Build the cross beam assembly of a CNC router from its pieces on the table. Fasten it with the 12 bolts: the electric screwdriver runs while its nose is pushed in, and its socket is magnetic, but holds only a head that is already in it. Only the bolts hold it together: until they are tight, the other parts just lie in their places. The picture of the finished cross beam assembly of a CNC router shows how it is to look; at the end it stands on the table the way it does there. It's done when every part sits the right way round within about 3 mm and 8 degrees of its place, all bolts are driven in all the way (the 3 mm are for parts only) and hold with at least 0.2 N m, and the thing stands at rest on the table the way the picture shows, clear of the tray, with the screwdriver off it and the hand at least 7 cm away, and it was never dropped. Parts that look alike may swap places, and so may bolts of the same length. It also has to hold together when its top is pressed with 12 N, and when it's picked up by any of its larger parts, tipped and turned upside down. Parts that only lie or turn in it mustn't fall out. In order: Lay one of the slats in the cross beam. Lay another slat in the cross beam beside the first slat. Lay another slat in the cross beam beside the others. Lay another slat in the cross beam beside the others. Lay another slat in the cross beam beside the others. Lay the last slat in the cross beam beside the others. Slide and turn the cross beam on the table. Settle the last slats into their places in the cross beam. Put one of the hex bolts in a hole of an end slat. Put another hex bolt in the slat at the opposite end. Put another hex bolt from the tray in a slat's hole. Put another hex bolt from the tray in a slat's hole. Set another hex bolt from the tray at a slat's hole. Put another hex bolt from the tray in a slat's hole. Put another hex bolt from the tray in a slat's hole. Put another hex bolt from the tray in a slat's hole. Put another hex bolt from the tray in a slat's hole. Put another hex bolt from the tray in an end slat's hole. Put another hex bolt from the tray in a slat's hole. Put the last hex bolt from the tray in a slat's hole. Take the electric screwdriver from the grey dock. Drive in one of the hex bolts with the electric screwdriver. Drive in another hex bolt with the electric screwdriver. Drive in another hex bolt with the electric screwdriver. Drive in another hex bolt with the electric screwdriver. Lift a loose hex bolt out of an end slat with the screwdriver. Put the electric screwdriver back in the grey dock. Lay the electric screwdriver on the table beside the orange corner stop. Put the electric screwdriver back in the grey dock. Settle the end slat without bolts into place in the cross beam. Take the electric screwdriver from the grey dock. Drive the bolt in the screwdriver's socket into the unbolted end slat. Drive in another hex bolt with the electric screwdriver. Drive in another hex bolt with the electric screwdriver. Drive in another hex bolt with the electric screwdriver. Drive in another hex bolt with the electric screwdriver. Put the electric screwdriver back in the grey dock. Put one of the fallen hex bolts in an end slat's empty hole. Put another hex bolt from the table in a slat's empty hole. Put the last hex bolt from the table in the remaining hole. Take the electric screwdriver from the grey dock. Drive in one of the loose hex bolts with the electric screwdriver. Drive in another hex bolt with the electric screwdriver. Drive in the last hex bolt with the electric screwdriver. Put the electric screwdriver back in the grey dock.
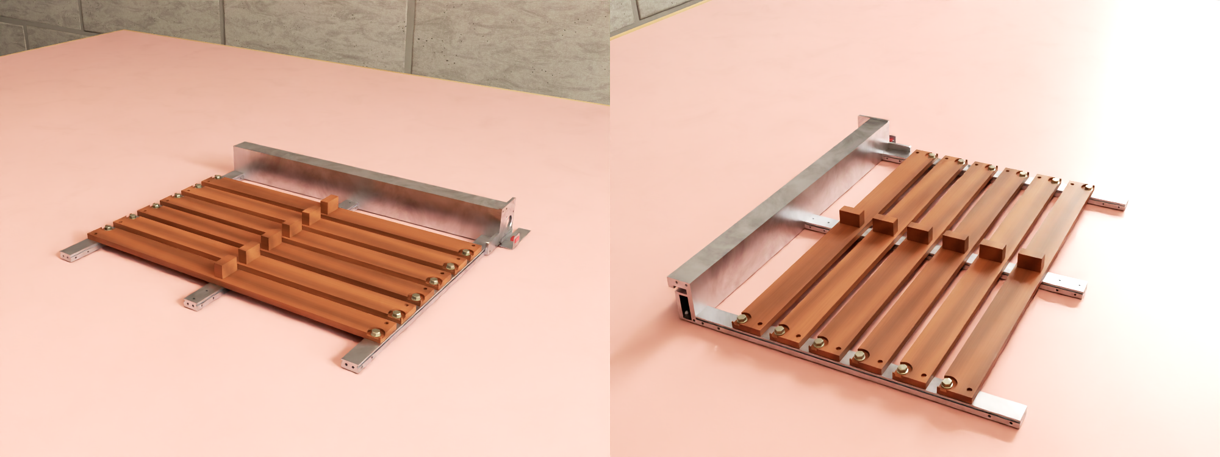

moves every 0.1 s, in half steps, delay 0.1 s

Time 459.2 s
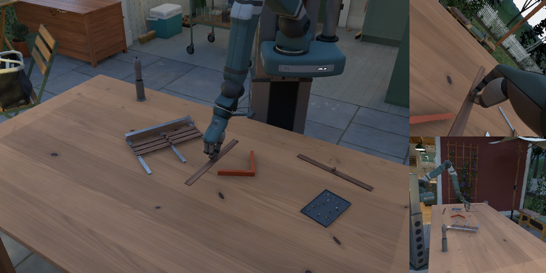C534 R504689511496600500437497422000t515538624i516556626m507545563e540554558

R423498576503522501500
R426500578502524499500
R427500580500524500500
R430500581501524502500
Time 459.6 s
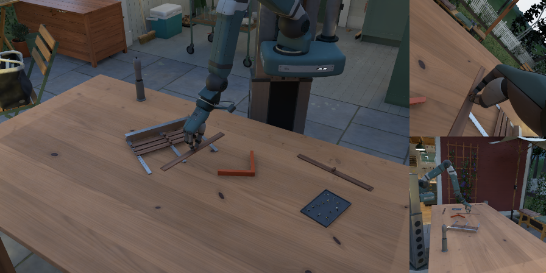C534 R488689526497600501425498434000t515538624i516556626m507545563e532554566

R435500585501522502500
R439504585501522502500
R446510581500520500500
R459522567500516500500
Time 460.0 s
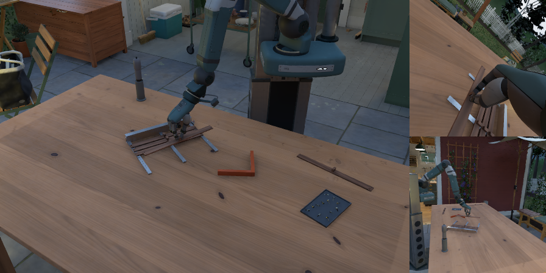C534 R474689543496600501415498448000t515538624i516556626m507545563e525555576

R476538545500510500500
R488544525500506500500
R495540512
R498530505
